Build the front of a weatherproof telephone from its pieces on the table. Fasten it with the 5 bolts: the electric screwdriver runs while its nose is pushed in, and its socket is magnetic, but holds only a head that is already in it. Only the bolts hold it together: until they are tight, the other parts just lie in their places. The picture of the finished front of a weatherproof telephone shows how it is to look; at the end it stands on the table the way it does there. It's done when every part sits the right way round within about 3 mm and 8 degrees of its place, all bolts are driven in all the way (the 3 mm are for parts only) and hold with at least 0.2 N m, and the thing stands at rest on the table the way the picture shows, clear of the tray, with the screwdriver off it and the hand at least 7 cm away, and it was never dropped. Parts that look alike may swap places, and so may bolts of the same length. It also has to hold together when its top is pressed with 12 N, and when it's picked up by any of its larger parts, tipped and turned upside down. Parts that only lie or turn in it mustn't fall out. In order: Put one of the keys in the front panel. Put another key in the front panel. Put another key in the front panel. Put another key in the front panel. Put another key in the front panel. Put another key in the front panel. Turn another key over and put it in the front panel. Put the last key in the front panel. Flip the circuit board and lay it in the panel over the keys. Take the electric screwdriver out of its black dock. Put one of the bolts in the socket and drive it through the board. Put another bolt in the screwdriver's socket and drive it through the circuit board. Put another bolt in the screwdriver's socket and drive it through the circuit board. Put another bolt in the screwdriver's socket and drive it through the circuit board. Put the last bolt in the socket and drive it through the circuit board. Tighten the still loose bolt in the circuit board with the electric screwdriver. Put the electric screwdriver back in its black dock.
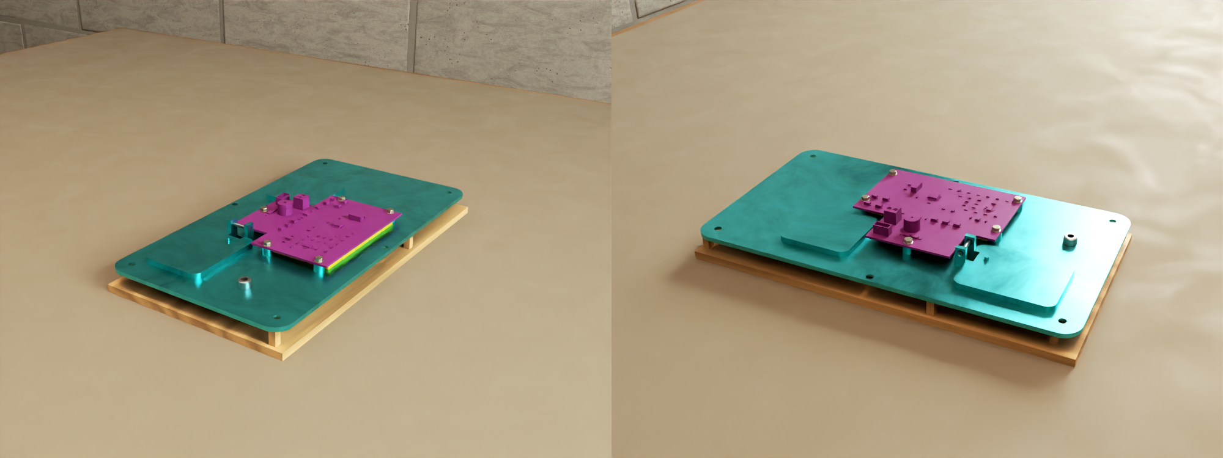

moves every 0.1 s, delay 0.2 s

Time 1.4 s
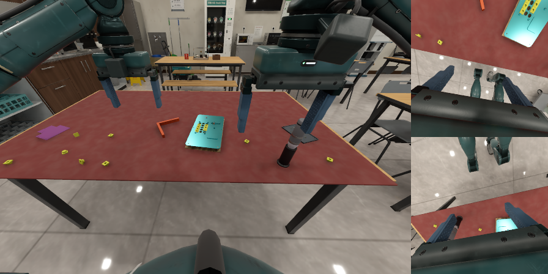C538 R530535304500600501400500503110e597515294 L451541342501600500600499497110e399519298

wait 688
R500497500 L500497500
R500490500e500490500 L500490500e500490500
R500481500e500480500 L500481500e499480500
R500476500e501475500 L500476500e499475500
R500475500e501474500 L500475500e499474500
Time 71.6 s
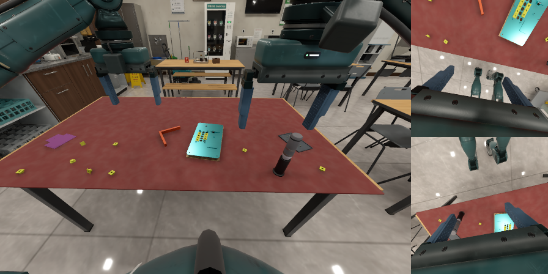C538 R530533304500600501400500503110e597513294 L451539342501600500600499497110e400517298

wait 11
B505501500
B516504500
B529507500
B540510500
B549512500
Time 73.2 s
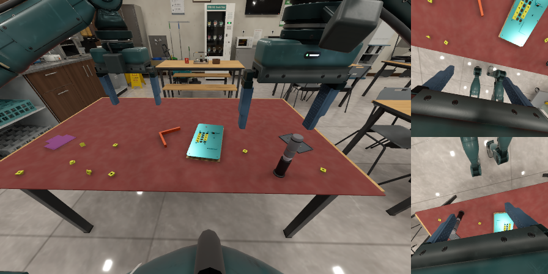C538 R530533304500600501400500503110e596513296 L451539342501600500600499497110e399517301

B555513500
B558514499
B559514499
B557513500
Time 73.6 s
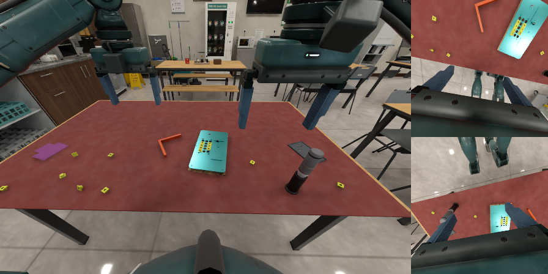C538 R530533304500600501400500503110e597513294 L451539342501600500600499497110e400517298

B551512500
B543510500
B533508500
B521505500
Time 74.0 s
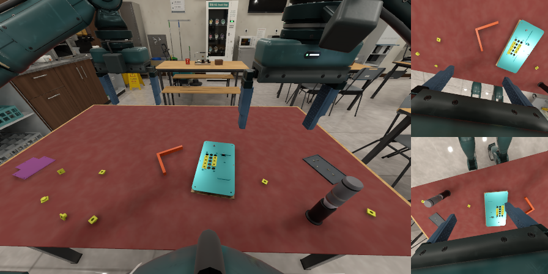C538 R530533304500600501400500503110e597513293 L451539341501600499600499497110e400517297

B509502500
hold
hold
hold
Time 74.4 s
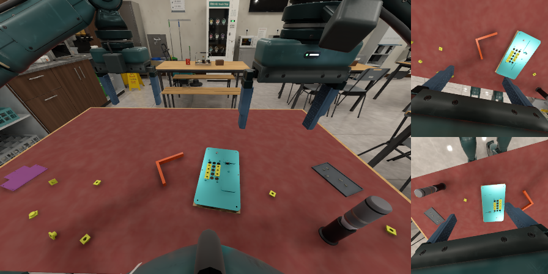C538 R530533304500600501400500503110e597513293 L451539342501600499600499497110e400517298

hold
hold
hold
hold
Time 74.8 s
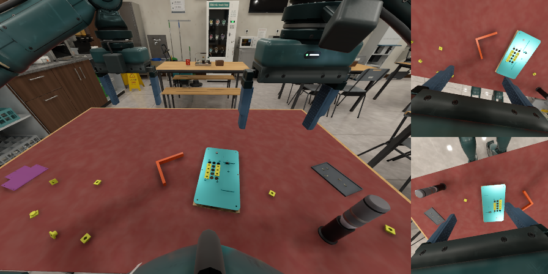C538 R530533304500600501400500503110e597513294 L451539342501600500600499497110e400517298

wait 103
L500500500500500500460
L498503500500498500460
L494506499500496500460e493499495
L488512498500493500460e487497489
L483518497500489500460e482496485
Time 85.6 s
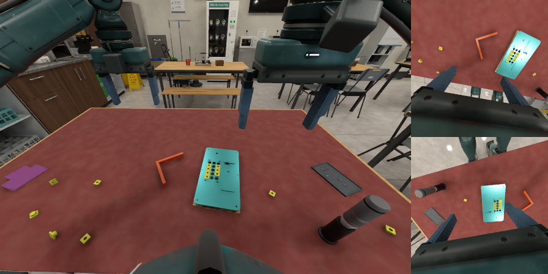C538 R530533304500600501400500503110e597513294 L450540341501600500600499500092e398517297

L477525497500485500461e478496480
L472529496500482500500
L469533495500480500500
L468535495500479500500e476515480
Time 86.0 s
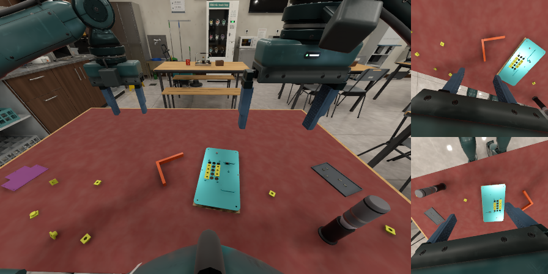C538 R530533304500600501400500503110e597513294 L443548340500600500599500515061e392516291

L468535495500479500500
L468535495500479500500
L468535496500479500500
L468535496500479500500
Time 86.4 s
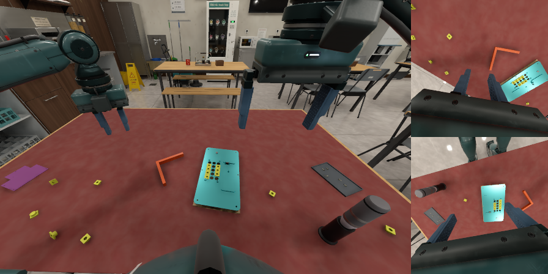C538 R530533304500600501400500503110e597513294 L427565338501600500587500549040e379525280

L468535495500479500500
L467535495500479500500
L466535495500479500500
L467535496500479500500
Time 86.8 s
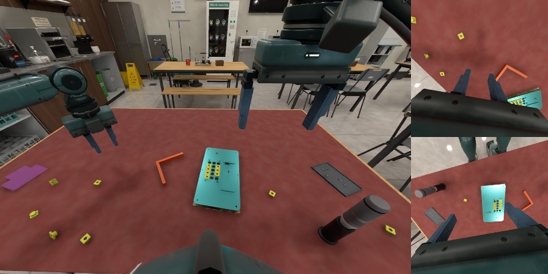C538 R530533304500600501400500503110e597513294 L413581336501600500566499575040e373532272

L468535496500479500500
L469534496500480500500
L473532497501482501500
L479529497500485501500
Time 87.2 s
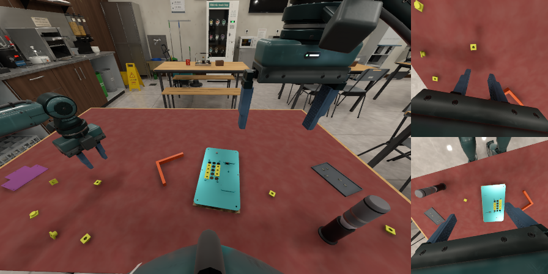C538 R530533304500600501400500503110e597513294 L400595334501600500542500591040e370536266

L485524497500490500500
L490518498500494500500
L495512499500496500500
L499507500
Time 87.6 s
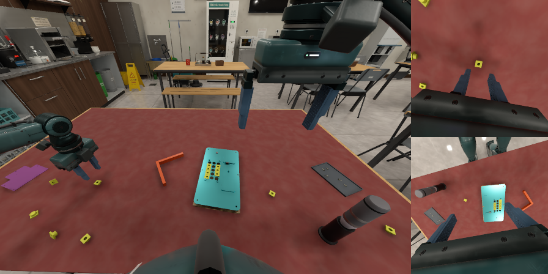C538 R530533304500600501400500503110e597513294 L391608333501600500521500598040e368540263

L500503500
hold
hold
hold
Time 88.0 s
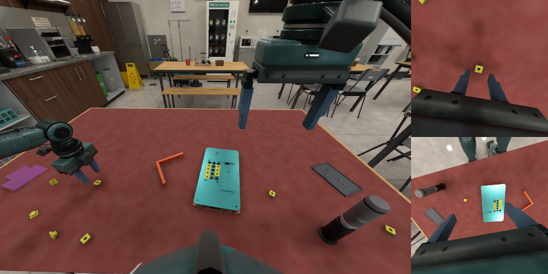C538 R530533304500600501400500503110e597513294 L389611333501600500517500598040e368540263

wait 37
L500502500500500500493
L500505500
L500508500500500500493
L501513500
L501515499
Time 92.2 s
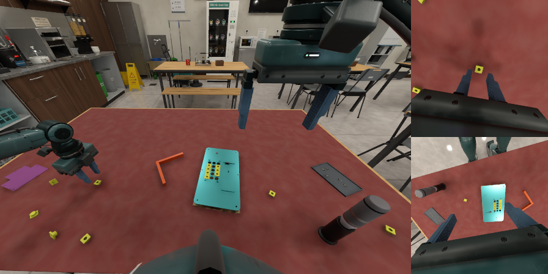C538 R530533304500600501400500503110e597513294 L389612333501600500517500598033e368541263

L500514499
L500511499
L501508500
L501504500
